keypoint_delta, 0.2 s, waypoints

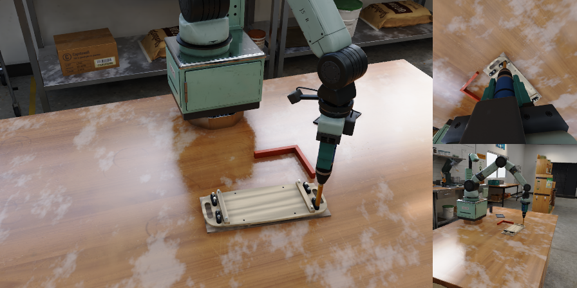R 246 607 776, 1 100 0, -34 1 -94, 36. Camera 1541, 0 59 81, 100 0 0

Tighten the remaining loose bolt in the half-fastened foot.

R505498510493502482500498500
